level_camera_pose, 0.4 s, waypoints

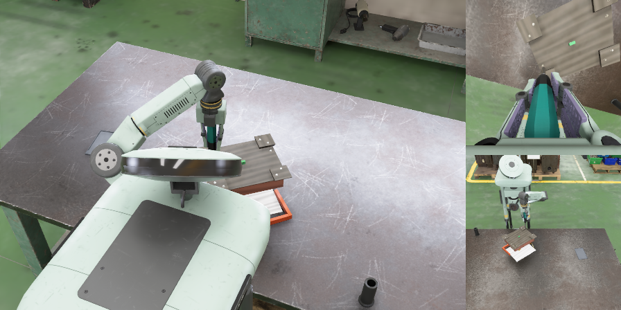R -77 1104 1223, -1 100 -1, 99 1 -11, 27. Base. Camera 1448, -1 69 73, 100 1 0
R481776556499600499599501489027 B500500500

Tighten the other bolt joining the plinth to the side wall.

R481776556499600499569501573000
